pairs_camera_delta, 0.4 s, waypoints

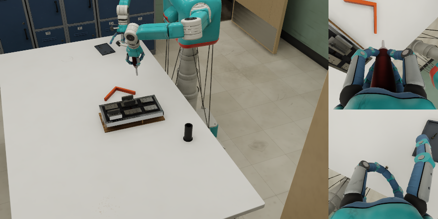R -270 -435 2434, -1 94 35, 5 -35 94, 0, tips 0 -4 111, 84 0 117, 0 5 111, -83 0 118. L -151 -255 1949, 1 54 84, -44 -76 49, 26, tips 0 20 122, 20 0 122, 0 -19 122, -19 0 122. Base. Camera 1233, 1 -79 -61

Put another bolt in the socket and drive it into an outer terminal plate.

R: position x=+18 y=+10 z=-52 rotation rx=-10.8 ry=-21.5 rz=-5.3 thumb thumb_x=+0 thumb_y=+3 thumb_z=-2 index index_x=+0 index_y=+0 index_z=+0 middle middle_x=+0 middle_y=-5 middle_z=-3 ring ring_x=+1 ring_y=+0 ring_z=+0 | L: position x=-27 y=-66 z=+86 rotation rx=+17.2 ry=+8.3 rz=+15.8 grip=-15 thumb thumb_x=+2 thumb_y=-29 thumb_z=-19 index index_x=-40 index_y=+4 index_z=-33 middle middle_x=+9 middle_y=+36 middle_z=-28 ring ring_x=+32 ring_y=+4 ring_z=-22 | base forward=+0 left=+0 turn_left=+0.0
